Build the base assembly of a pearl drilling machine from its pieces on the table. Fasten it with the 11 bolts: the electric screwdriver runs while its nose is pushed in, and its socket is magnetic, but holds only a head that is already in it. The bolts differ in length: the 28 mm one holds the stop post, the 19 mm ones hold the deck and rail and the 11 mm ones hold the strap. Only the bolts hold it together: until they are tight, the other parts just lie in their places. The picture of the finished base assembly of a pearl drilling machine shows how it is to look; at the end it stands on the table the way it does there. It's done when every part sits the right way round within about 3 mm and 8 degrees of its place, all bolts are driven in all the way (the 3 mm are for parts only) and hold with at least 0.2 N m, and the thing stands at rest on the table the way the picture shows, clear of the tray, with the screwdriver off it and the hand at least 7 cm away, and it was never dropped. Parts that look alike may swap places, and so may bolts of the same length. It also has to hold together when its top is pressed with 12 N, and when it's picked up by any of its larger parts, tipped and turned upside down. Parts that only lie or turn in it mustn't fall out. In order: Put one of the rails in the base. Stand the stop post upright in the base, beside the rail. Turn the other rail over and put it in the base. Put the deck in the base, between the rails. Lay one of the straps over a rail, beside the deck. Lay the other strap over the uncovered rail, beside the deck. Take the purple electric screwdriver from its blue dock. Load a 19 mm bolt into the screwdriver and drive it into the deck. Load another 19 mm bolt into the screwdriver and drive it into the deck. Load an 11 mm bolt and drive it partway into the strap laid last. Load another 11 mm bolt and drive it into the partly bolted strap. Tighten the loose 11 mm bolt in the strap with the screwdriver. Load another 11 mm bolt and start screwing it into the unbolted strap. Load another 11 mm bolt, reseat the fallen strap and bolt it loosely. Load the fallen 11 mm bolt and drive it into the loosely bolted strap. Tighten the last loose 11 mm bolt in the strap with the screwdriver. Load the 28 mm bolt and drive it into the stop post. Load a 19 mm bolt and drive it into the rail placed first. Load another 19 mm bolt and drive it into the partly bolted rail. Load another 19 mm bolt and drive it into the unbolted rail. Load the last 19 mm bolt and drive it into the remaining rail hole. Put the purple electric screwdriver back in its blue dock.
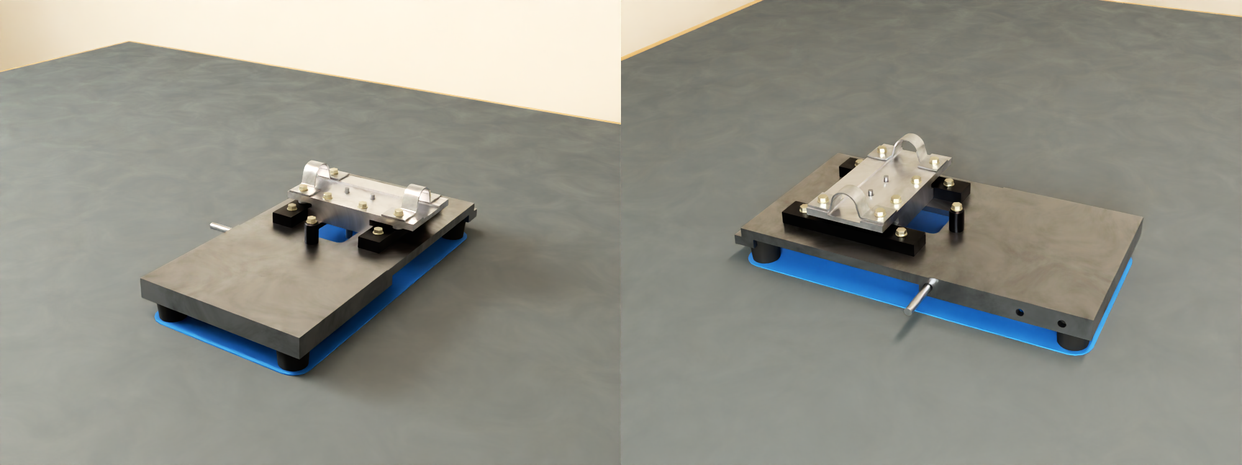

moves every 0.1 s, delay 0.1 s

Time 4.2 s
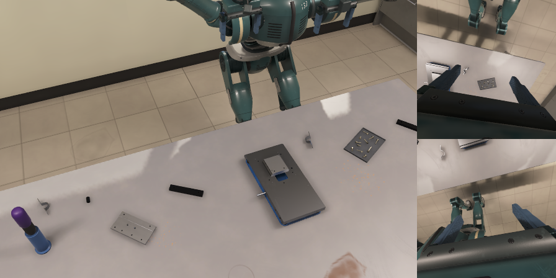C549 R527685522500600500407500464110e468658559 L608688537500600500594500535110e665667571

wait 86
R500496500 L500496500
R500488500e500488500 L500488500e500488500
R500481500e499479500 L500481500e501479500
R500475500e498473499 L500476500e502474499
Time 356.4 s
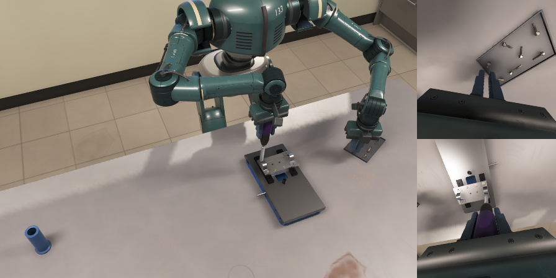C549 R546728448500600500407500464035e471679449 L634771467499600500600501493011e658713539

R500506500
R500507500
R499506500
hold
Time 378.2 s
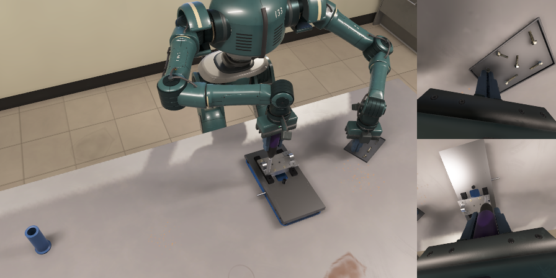C549 R550729437500600499407500464035e476682448 L637776471499600499600500493003e659715543

R500504501
R500505501
R500505500
hold
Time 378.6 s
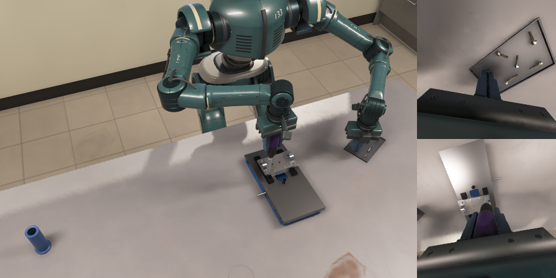C549 R550730437500600499407500464035e476683448 L637776471499600499600501493003e660715543

R500505500
R500506501
hold
hold
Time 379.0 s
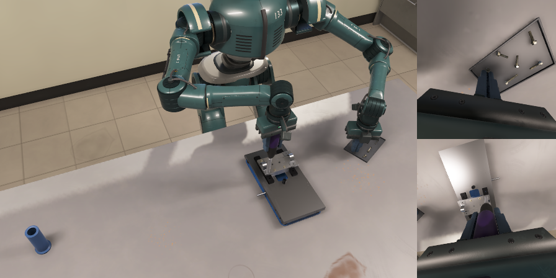C549 R550730437501600499407500464035e476684448 L637776471499600499600501493003e660715543

R500506500
hold
hold
hold
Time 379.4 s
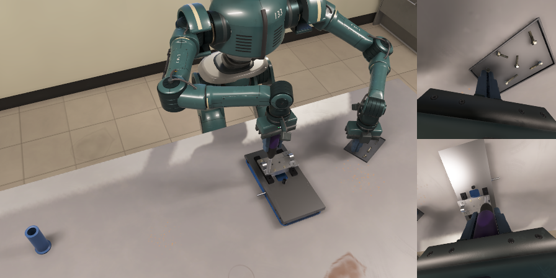C549 R550730437501600499407500464035e476684448 L637776471499600499600501493003e660715543

R500506500
hold
R500506500
hold
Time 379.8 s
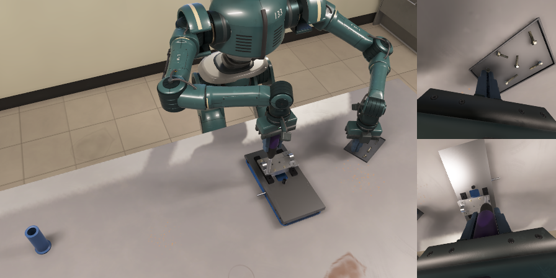C549 R550730437501600499407500464035e476684448 L637776471499600499600500493003e660715543

hold
hold
hold
hold
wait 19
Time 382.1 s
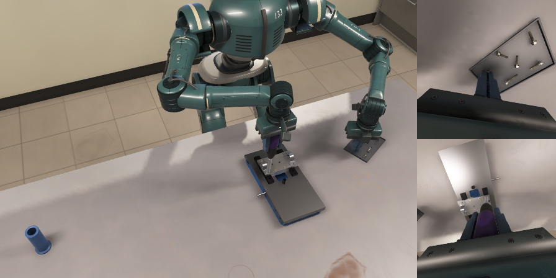C549 R550730437501600499407500464035e476684448 L637776471499600499600501493003e660715543

hold
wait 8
R500505501
R500498501
R500488500
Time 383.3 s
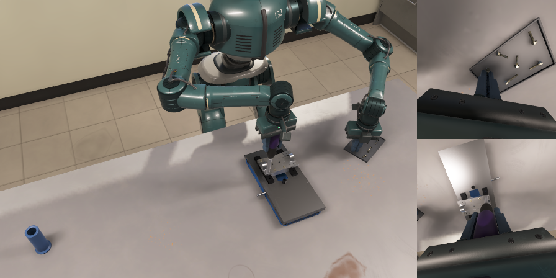C549 R550730437501600499407500464035e476684448 L637776471499600500600501493003e660715543

R500476501
R501462501
R503454501
R504450501e507463504
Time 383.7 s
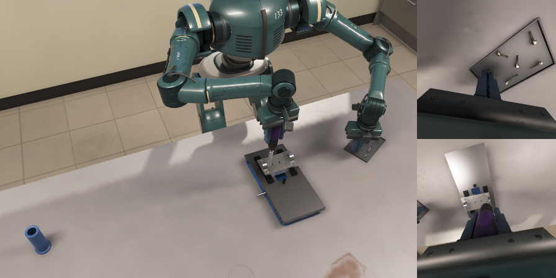C549 R550718437500600500407500464035e477679448 L637776471499600500600501493003e660715543

R505447502e507452507
R506446504e508452510 L500500500
R507447505e511457512 L500496500
R508449505e513457516 L499491500500498501500
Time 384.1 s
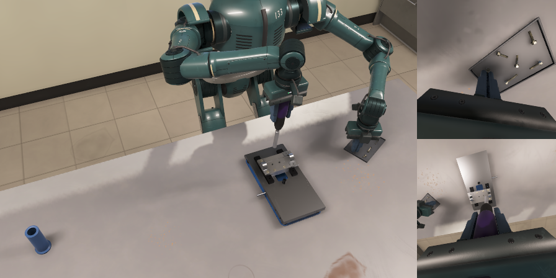C549 R552696438500600500407500464035e480661451 L637776471499600500600501493003e660715543

R510449506e514457519 L497486499499492505500
R511449508e517459522 L492483499497485510500
R515451510e522464523 L483480498496476517500
R519454512e527468525 L477478497497469522500
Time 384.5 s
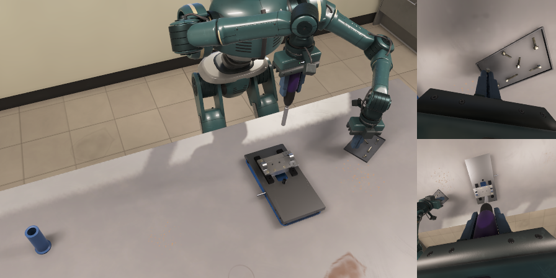C549 R557674441500600500407500464035e487643459 L634769471489599496599511510003e661714545

R524458515e533473525 L473479495500466525500
R530464518e537478527 L472481495502467527500
R537480522 L472483495505468528500
R540499524 L473484495507469529500
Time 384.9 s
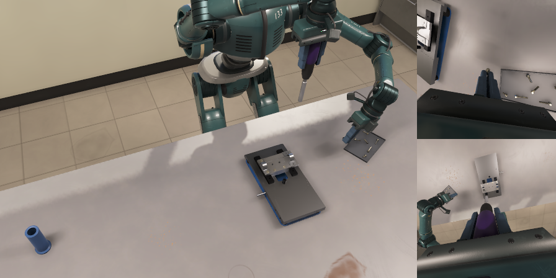C549 R568657448500600500407500464035e501631470 L622760469458589484572544554003e662715551

R535522520e523505506 L473484494510471530500
R526538515 L472485494512473531500
R517546511 L471485494514475531500
R512548507 L471485494516477532500
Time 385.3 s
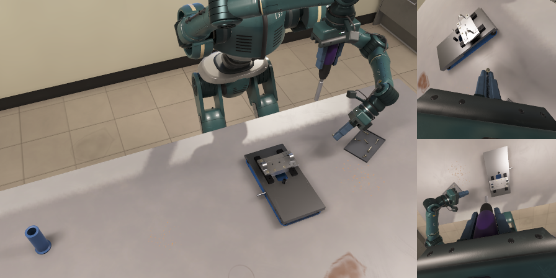C549 R582668457500600500407500464035e512633473 L610753467431567473518553583003e660719555

R508549505e498513488 L471485494518480533500
R505549504 L471486494519483533500
R502545503 L471488493519486531500
R501539502 L472490492517489528500
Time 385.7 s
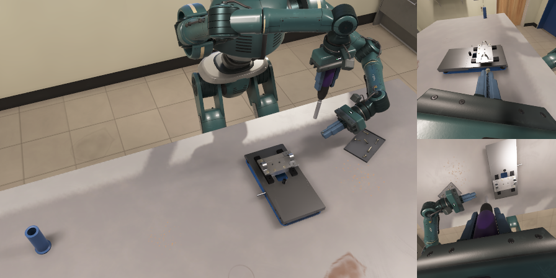C549 R586690459500600500407500464035e511639467 L598747464414538465473524593003e657726558

R501530501 L475493492512494520500
R501522501 L478497493507497512500
R500515500 L483500494503498505500
R500510500 L487501496
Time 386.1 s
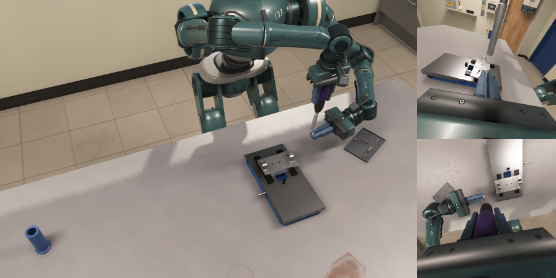C549 R586702459500600500407500464035e511644464 L587744461410520462461500592003e652733556

R500504500 L494500498
L498500500
hold
R500499500
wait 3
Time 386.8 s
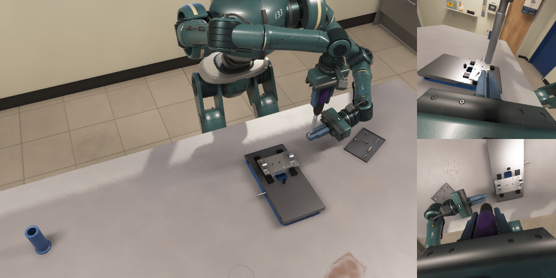C549 R586704459500600500407500464035e511645463 L585744460410520462461500592003e651734554

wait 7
R499501502
R498505504
R499506504
R500506502501500500500
R500504501 L500499500
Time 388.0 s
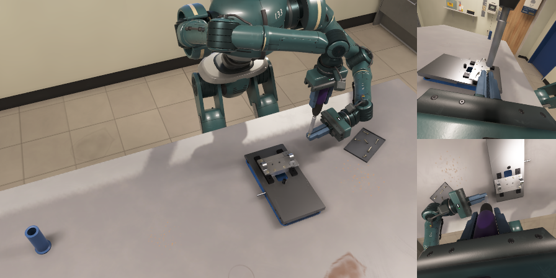C549 R586706460500600500407500464035e511645463 L585744460410520462461500592003e651734554

R500504500
R500503500
R499504500
R499505500
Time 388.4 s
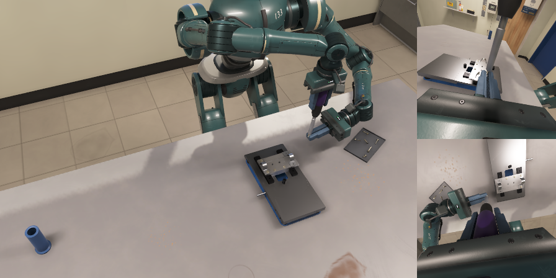C549 R586708461500600501407500464035e511647462 L585744460410521462461500592003e651734554

R499505499
R500504500
R500504500
hold
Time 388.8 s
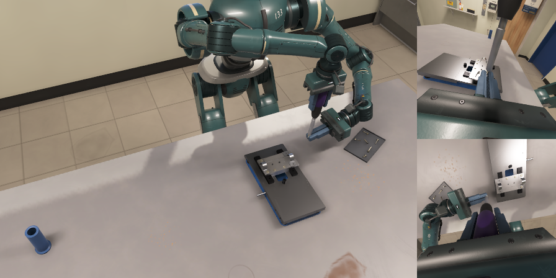C549 R586709460500600501407501464035e511647462 L585745460410521462461500592003e651734554

R499505500
hold
R500505501
R500505501
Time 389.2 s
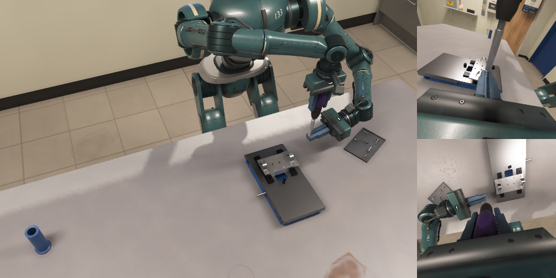C549 R585710460500600500407500464035e511647462 L585745460410521462461500592003e651734554

hold
R500502500
R500498500
hold
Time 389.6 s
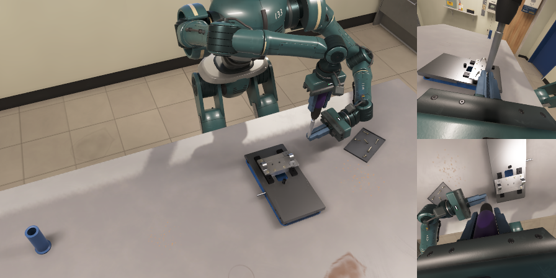C549 R585710460500600500407500464035e511647462 L585745460410521462461500592003e651734554

R500500501 L500499500500500501500
hold
hold
hold
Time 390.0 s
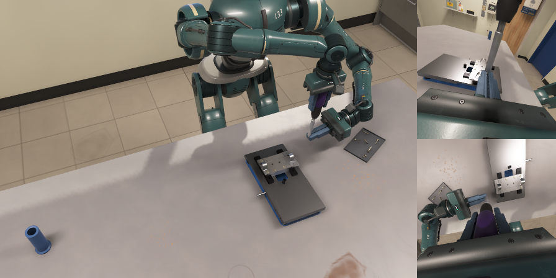C549 R585709460500600500407500464035e511647462 L585744460410520462461500592002e651734554

hold
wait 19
L499500500500500500515
L499500500500500500511
hold
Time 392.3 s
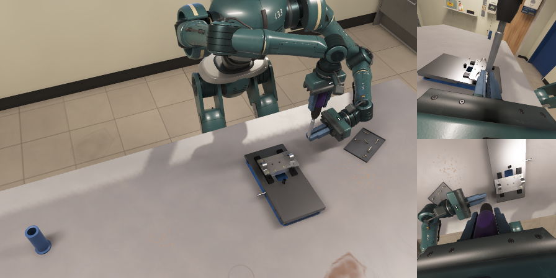C549 R585709461500600501407500464035e511647462 L585745460410520462461500592010e651734554

hold
R499499499 L504499502
R495498497 L510499505
R490498494 L516501506506498500500
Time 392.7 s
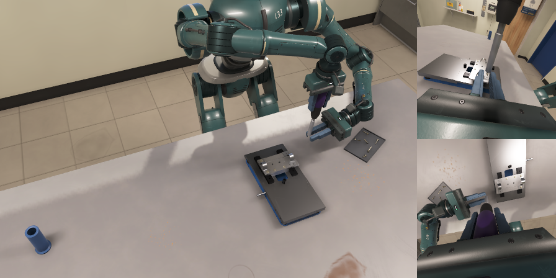C549 R585710460500600501407500464035e511647461 L586744460410520462461500592013e651734555

R487498489 L519504506518496500500
R484504482 L521505505529492500500
R481512473 L524507503537488499500
R483518471 L525508501540485499503
